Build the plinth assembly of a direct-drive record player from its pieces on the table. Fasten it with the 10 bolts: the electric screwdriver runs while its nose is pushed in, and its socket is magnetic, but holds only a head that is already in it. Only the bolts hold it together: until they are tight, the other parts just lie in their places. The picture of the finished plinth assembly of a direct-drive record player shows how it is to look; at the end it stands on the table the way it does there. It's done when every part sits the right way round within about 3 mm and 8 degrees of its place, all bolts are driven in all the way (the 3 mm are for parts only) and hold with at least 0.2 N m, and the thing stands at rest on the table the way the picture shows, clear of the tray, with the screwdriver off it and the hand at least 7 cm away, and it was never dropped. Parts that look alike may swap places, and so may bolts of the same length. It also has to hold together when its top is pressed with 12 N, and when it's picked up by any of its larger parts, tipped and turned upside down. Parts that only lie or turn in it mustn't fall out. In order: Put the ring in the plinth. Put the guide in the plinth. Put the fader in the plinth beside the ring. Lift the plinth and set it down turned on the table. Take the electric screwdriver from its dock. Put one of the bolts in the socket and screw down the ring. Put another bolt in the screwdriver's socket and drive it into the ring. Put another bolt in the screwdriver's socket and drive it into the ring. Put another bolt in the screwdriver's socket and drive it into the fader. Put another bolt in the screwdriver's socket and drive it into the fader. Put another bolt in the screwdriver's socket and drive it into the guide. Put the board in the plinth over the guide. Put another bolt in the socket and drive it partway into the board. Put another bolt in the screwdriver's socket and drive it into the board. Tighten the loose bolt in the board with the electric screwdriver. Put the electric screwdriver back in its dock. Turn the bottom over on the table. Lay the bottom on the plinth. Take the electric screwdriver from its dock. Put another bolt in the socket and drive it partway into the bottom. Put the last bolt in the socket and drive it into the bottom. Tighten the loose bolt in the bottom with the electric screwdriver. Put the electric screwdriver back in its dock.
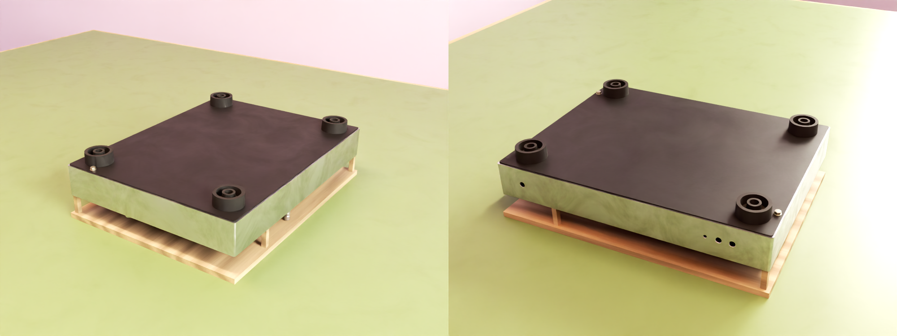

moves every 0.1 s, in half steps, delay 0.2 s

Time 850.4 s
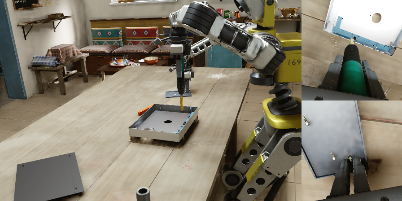C521 R543668715505600500503500600004e605581708 L522601574500600500527500596031e532537503

hold
hold
hold
hold
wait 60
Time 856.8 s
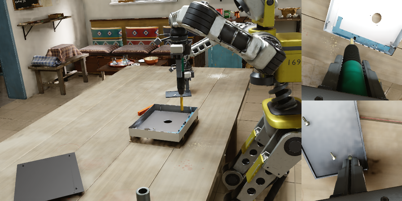C521 R543668715505600500504500600002e605581708 L522601574500600500527500596031e532537503

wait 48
R500496500
R498482499
R490466493499498502500
R468462478493490510500
R446466461488482516500
R430466451483478521500
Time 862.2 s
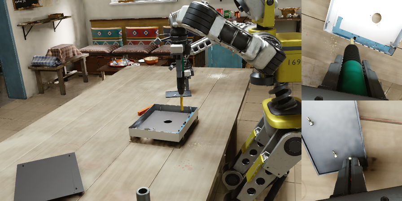C521 R542664714504600500503500600002e606581708 L522601574500600500527500596031e532537503

R426466447482478523500
R429466446482478524500
R433468441482478524500
R438472439482478523500
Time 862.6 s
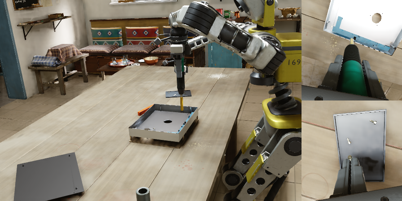C521 R526655703489598486485512598002e601580708 L522601574500600500527500596031e532537503

R441472438482476523500
R447472435482476523500
R453474431482478524500
R459476429482478524500e482500496
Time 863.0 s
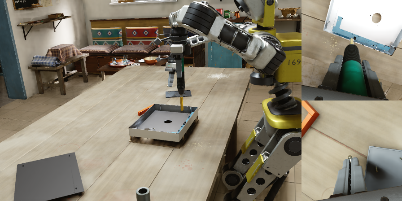C521 R514650691478594473468519593002e597581707 L522601574500600500527500596031e532537503

R463478429482478523500
R464476427482478523500
R469478425482478523500
R474476425482476524500
